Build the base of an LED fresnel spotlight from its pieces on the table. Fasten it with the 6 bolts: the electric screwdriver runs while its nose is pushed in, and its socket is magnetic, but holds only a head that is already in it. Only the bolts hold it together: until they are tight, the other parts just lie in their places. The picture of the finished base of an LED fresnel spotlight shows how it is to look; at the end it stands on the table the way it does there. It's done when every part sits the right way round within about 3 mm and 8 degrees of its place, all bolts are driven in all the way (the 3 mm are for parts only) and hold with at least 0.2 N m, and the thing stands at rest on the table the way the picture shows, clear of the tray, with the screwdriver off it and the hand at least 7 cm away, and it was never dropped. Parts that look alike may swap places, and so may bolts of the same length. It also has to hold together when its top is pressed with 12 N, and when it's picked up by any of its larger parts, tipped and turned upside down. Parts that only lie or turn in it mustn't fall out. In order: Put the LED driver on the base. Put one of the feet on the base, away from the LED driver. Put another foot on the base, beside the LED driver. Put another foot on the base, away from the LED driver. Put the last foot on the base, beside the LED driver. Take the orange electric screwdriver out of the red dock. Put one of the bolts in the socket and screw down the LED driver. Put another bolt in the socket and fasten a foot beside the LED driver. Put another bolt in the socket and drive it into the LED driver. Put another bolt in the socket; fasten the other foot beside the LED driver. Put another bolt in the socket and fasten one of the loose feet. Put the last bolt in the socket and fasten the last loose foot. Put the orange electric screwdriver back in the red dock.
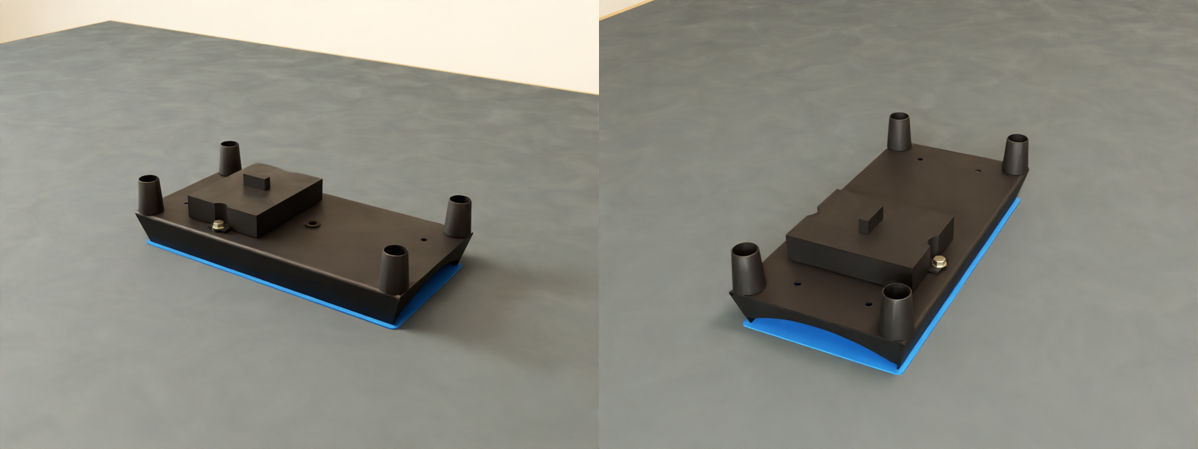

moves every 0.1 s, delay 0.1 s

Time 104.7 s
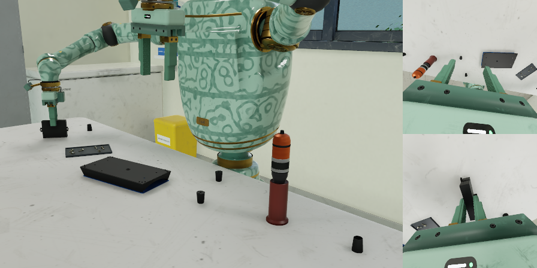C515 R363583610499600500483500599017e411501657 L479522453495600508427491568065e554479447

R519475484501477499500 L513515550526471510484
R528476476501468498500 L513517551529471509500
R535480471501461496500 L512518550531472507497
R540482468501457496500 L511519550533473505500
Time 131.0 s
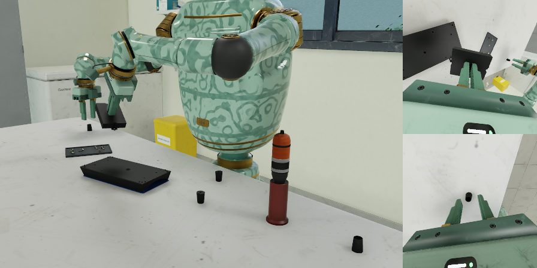C515 R387585643499600500556500583036e449530680 L437555521470587539467452581005e515511459

L490531496475539498500
L492531496478540495500
L495531497480538494500
L497529498484533494500
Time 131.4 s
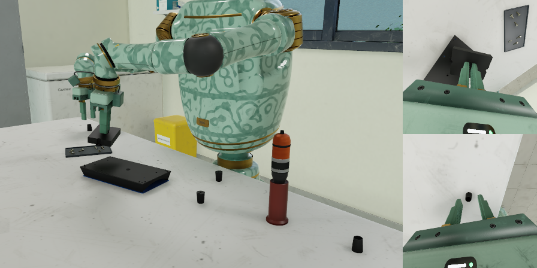C515 R387585643499600500556500583036e449530680 L433569519489598517520486597005e500512470

L499524498488525495500
L500517499493515496500
L501509500497506498500
L501503500
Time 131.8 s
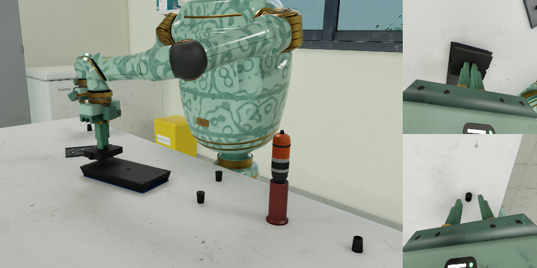C515 R387585643499600500556500583036e449530680 L432580518500600501555499584005e493515480

hold
hold
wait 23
L501499499
L503500498
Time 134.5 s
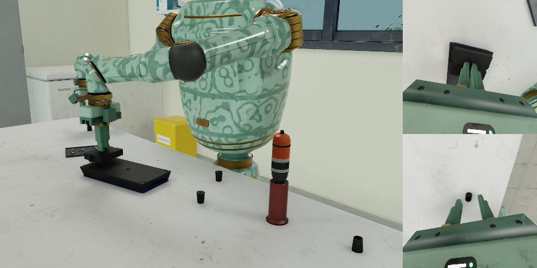C515 R387585643499600500556500583036e449530680 L433581518501600500556500583005e493515480

L506501496
L509502495500501500500
L512502493
L513502492
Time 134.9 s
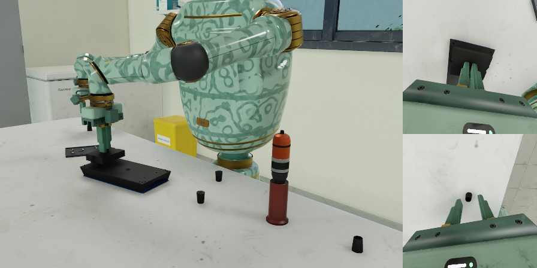C515 R387585643499600500556500583036e449530680 L435581516501600500556500583005e495516478

L513502492
L511503494500500500500
L508504496
L505506498
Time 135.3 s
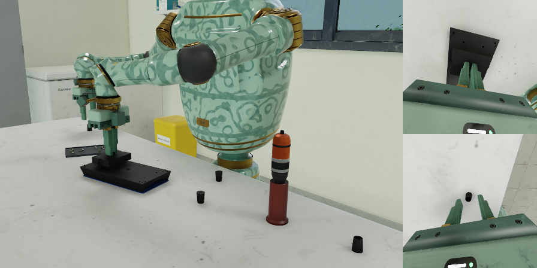C515 R387585643499600500556500583036e449530680 L440583513500600500557500583005e499516473

L502506499
L500505499
hold
L501501500
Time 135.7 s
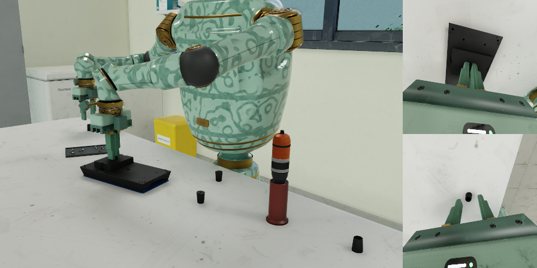C515 R387585643499600500556500583036e449530680 L441585512501600500556500583005e500518473

hold
hold
hold
hold
hold
hold
hold
hold
L500500499
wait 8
L501500499
hold
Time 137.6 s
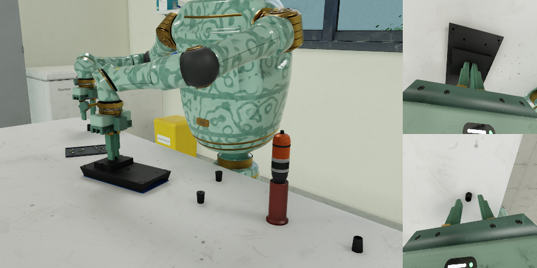C515 R387585643499600500556500583036e449530680 L441585512500600500556500583005e500518473

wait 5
L500500500
hold
L500501500500500500519
hold
hold
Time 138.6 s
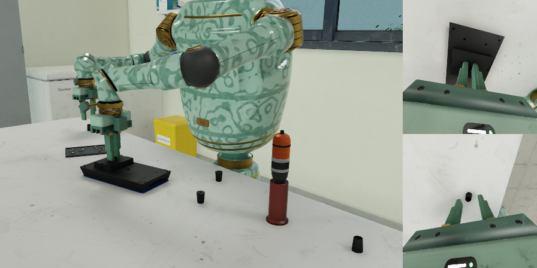C515 R387585643499600500556500583036e449530680 L441586512501600500556500583024e500518473

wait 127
R501502498
R502504496e497496501
R502507495
R502510495e497498500
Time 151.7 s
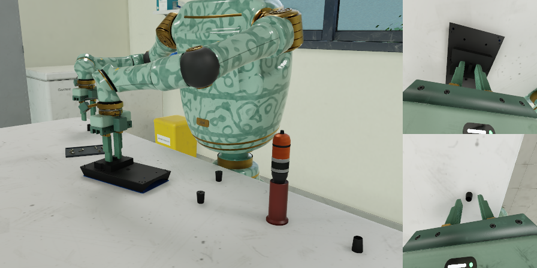C515 R387586642499600500556500583036e449529680 L441586512500600500556500583024e500518473

R502513497
R501513499e499498499
R500510500
R501507500e498497501
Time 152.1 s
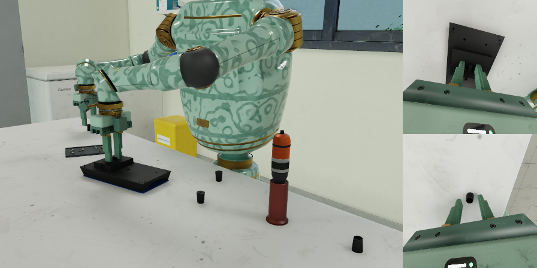C515 R387592640499600500556500583036e448529680 L441586512501600500556500583024e500518473

R501505500
R500502500 L500499500
hold
hold
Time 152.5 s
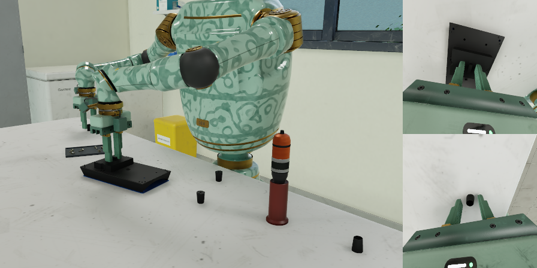C515 R387594640499600500556500583036e447528680 L441586512500600500556500583024e500518473

R500499500500500500464
hold
hold
hold
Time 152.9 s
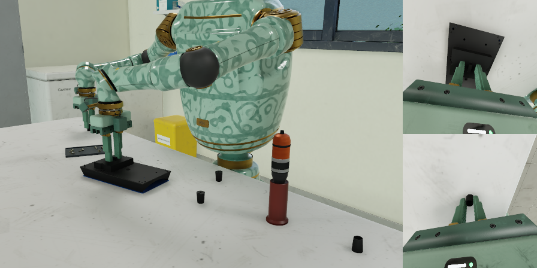C515 R387594641499600500556500583017e447528680 L441586512500600500556500583024e500518473

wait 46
R501498500 L501498500
R501495500 L501496500
R502490498500499499500 L501490499500499501505
R504484494498496498500 L501482499502498503500
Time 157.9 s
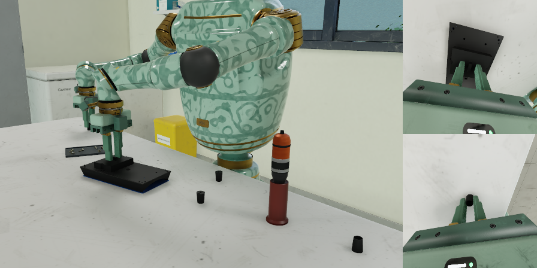C515 R388593640499600500556500583016e447528681 L441585512500600500556500583028e500518472

R510479486495490496500 L501473500507495505500
R517478474491483494500 L502463501512491508500
R524479464487478492500 L504455502516487511500
R529481456484475491500 L507451503520485513500
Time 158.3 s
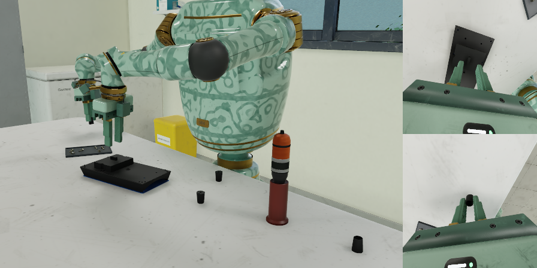C515 R392584632506599492540505592016e446525681 L441572512490599511548495588029e505514466

R531483453481474492500 L510449503522484512503
R532485453480474493500 L514449502523485511500
R531485454478474495500 L518451501524486511500
R531486453477475496500 L522455498525486510500
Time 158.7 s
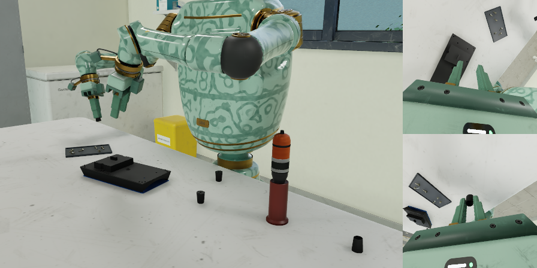C515 R405578613523593472505528596016e443525680 L446550513468588536530473591032e521511455

R531486452476476497500e494515489 L528460495527487509500
R530486452476477499500 L534466494527488508500
R530487453475478500500 L537477494527489507504
R531487454473480500500 L539492496528491506500
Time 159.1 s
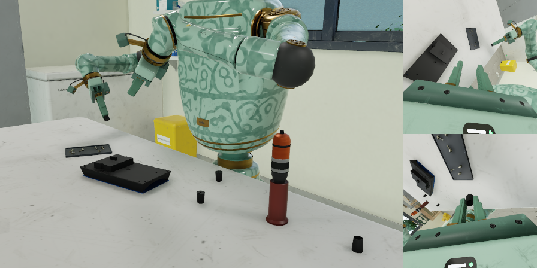C515 R418572593539580454475557578016e440530676 L458534511449565557519444581032e546514448

R531487454472481501500 L538507498530493506497
R531487456471482503500e504531480 L533520499529494505500
R531487455470484504500 L524531500529494505500
R531487454470486504500 L514538504529495505500
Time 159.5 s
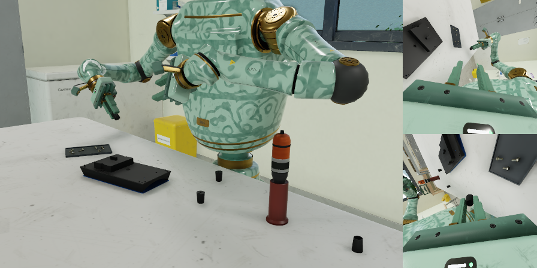C515 R431567573552559439455580539016e439540669 L473538510439533572517417553034e574523452

R531488454470487505500 L505540507527496504500e515550532
R530488455469488506500 L497532510521498503500
R531488455468490506500e517536465 L495522511515499502500e497539527
R531487455468492506500 L495511509
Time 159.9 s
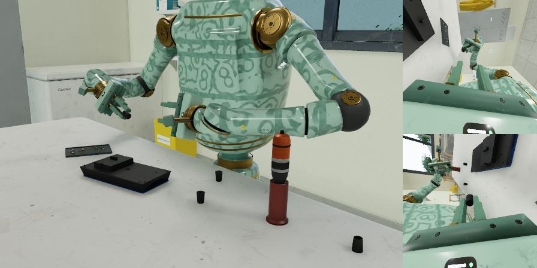C515 R444562554561535429445583493016e442554657 L474553513434503575520404521034e582541463

R530488455468494507500 L496503506502500500500e497511509
R529489455468496507500 L498500503
R528491458471498506500
R526492463476499505500
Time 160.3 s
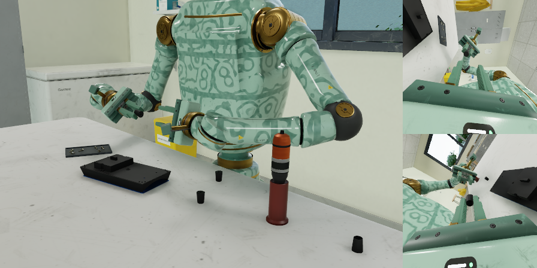C515 R456557535566507425439564453016e450566641 L473554515434500575520404518034e581548469

R521494471483500504500
R514497482492500502500e511508482
R508499490497500501500
hold
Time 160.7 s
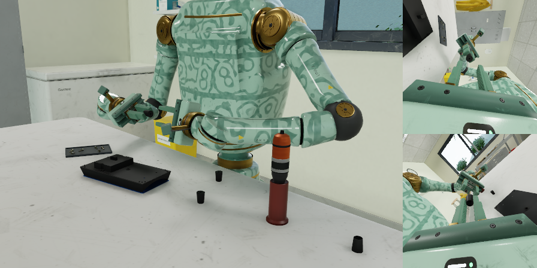C515 R464555525566495425437550441016e457572630 L473554515434500575520404518034e581548469

hold
hold
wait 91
L501498497496500500500
L502496493489501501500
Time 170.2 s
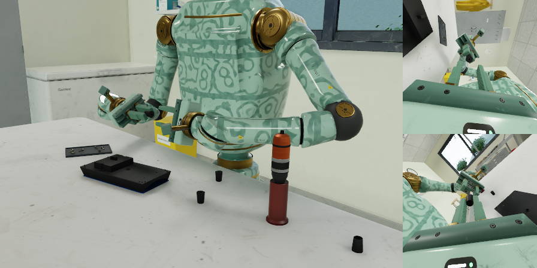C515 R464555524566495425437550441016e457572629 L473554515434500575520404518034e581548469

L504493487479503503500
L506489480469504505500
R501501497500500505500 L507487475463507505500
R501503492500500511500 L508487472460510504500
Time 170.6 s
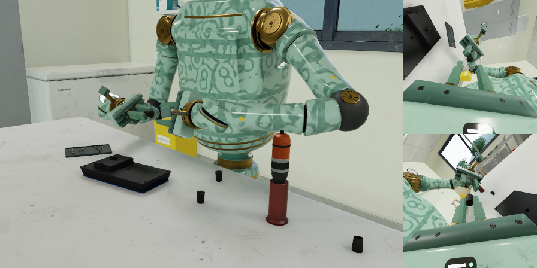C515 R464555524566495425437550441016e457572629 L475552509436519575525414544034e582539462

R501507483501498521500 L509487471459513504500
R501510475502496531500 L510486471460516503500
R501511470502494538500 L510485470462520501500
R500511469502491542500 L510484468463522500500
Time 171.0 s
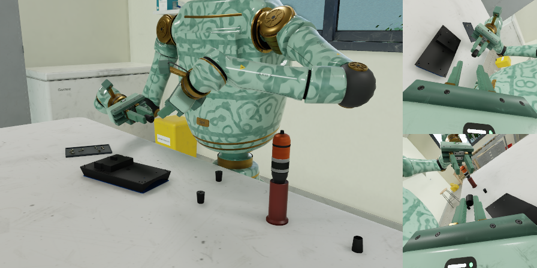C515 R465558517567515428427531439016e447570623 L478547497447557563542453578034e579525453

R499512468503488542500e456472450 L511484468465525498500
R498512467504485541500 L512483469466527496500
R497512467505482539500 L511483469468529493500
R496510469506479538500 L511482469470531491500
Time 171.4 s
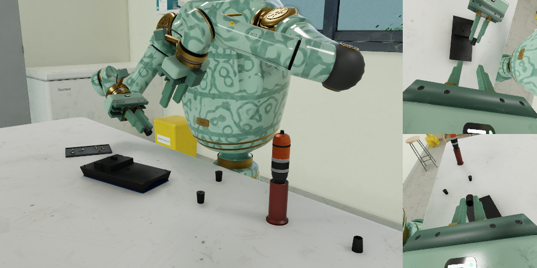C515 R465563503557556440433490427016e429559603 L483540483466585540569493572034e569515448

R496510470508476536500 L511482470473531489500
R497510471510474534500 L511483471476530488500
R498512473512473531500e511446435 L508486477481525489500
R497515476514472529500 L506490485487518491500
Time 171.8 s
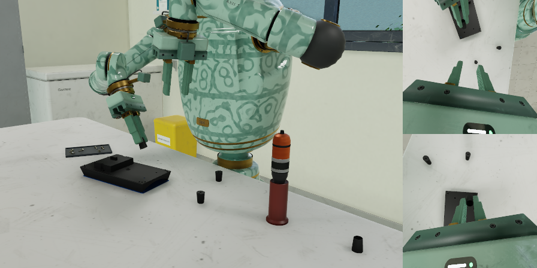C515 R464568490536587466473474407016e421536575 L488532469491599512593505535034e558503445

R496518480514473525500 L503495493493510494500
R496519485512478519500 L502498498
R498517491508485512500 L501500501500501499500
R500512497504492506500
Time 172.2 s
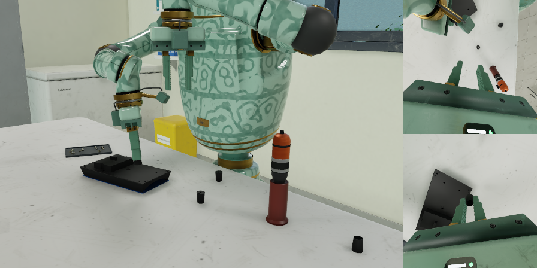C515 R462576481509599494517493402016e434519552 L489530464500600500598500519034e554498445

R500507500502496503500
hold
L500499501
hold
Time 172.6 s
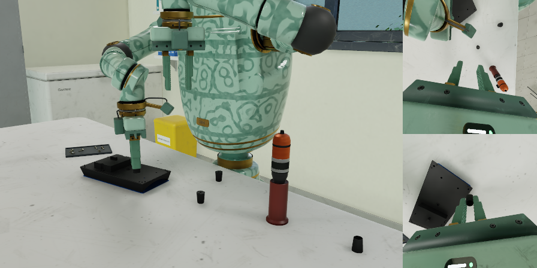C515 R461579480503600499525498403016e439517549 L489530465501600500598499519034e554498445

R501500500
hold
hold
hold
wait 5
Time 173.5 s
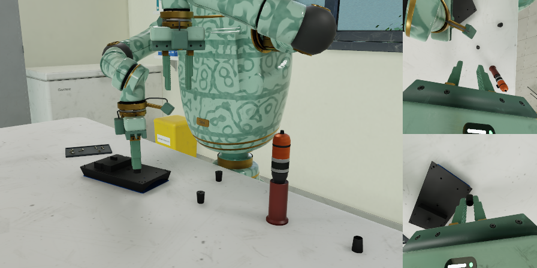C515 R462580480503600499525498403016e439518549 L489530465501600501598499519034e554498445

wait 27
R501500501
R502502501
R504505502
R507507503
R507508503
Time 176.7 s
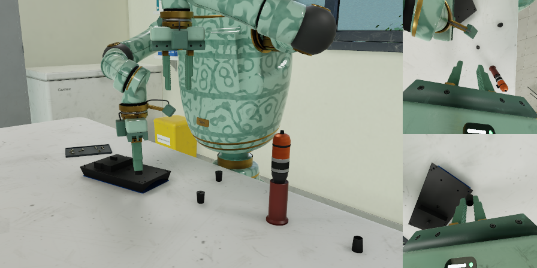C515 R463581480503600499525498403016e439518549 L489530465501600501598499519034e554498445

R505508502
R502507501
R500506501
R500504501
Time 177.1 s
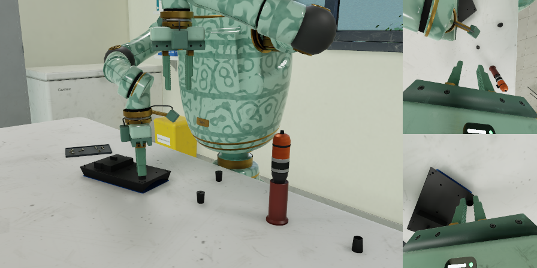C515 R464585481503600499525498403016e440520549 L489530465501600501598499519034e554498445

R500504501
hold
R500501500
hold
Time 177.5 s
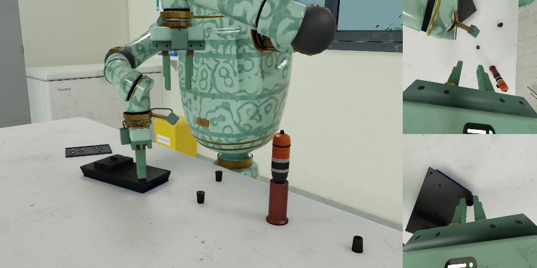C515 R464586481503600499525498403016e440521549 L489530465501600500598499519034e554498445

R500501501
hold
R500501501
R500501500
R500501500
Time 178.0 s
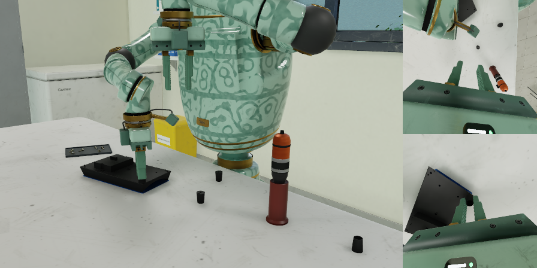C515 R464587481503600499525498403016e440522549 L489530465501600500598499519034e554498445

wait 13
R500501500500500500515
R500501500500500500513
R501501500
hold
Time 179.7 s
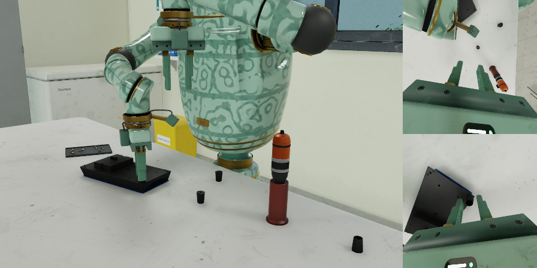C515 R464587481503600499525499403029e441522549 L489530465501600501598499519034e554498445

hold
hold
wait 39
R500496501 L501497500e504490501
R500489501e502480499 L501490501e507477502
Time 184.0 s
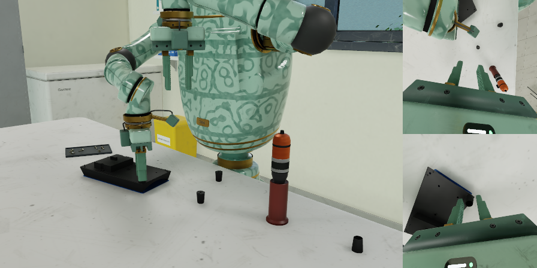C515 R464587481503600499525498403029e441522549 L489530465501600501598499519034e554498445

R500480501500500501500e504466498 L501481502499500501500e507468504
R500474501e508460499 L501475502e506465506
R501471500e511459500 L501471501e506462507
R501468500e514457501 L500468500e505460507
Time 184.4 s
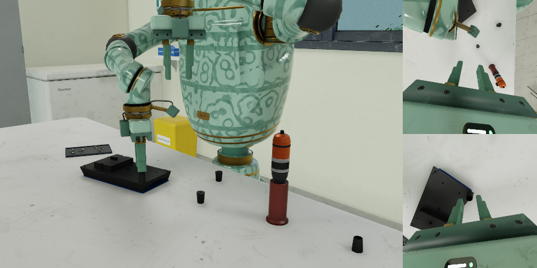C515 R464580481502600499525499403029e442510549 L489523465500600500598500519034e556486447

R500467500e515458503 L500467500e504460507
R500469501e517461504 L500469501e503463507
R500473501e517467504 L500473501e503467506
R499478501e516473504 L500478500e502473505
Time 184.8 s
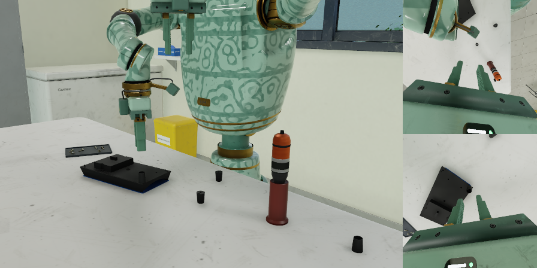C515 R465566481502600500525499403029e446492548 L489509465500600500598500519034e558469449

R500486501e514482504 L500486499
R501493501500500499500e511490503 L500494500501500500500
hold
L500500500500500500500
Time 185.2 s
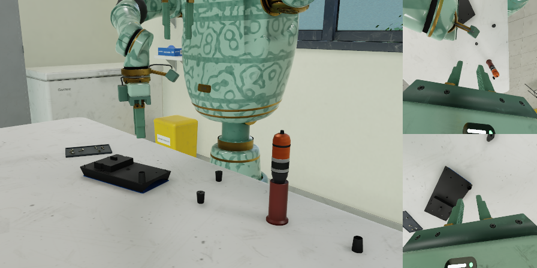C515 R464560481503600500525499403029e451484549 L489503465500600501598500519034e559460451

R500500500
hold
hold
hold
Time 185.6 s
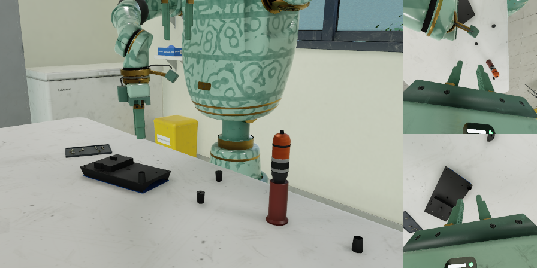C515 R464560481503600500525499403029e452484549 L489503464500600501598500519034e559460451

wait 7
L500499501
hold
hold
hold
hold
hold
hold
R499500502 L501500501
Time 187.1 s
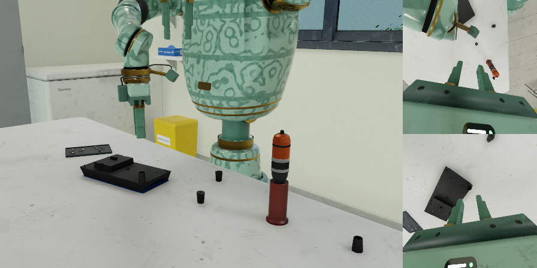C515 R464560481503600500525499403029e452484549 L489503465500600501598500519034e559460451

R496500507 L503506503
R491501515 L505514507500501500500
R485502527 L508525513500503500500
R479503537 L512535519500504500505
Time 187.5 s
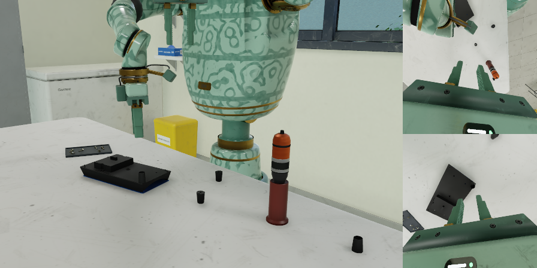C515 R462561485503600500525499403029e447483551 L491507467500600501598500518034e559462451

R476503544 L514541522500504500500
R475503547 L515543523500504500500
R473503549 L516544524500504500497
R473504550 L516543524500504500500
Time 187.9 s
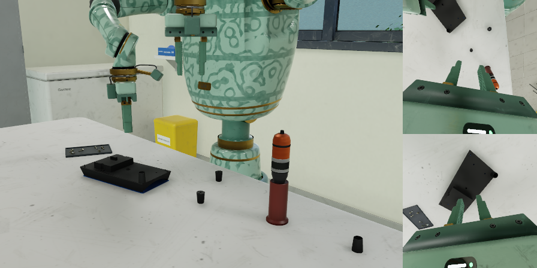C515 R452562503503600499525498403029e428480564 L497525476500600500599500511039e563471450

R473505551 L516545525500505500500
R473505550 L516545524500505500500
R473506549 L516545524500504500500
R472506547 L516544525500504500500
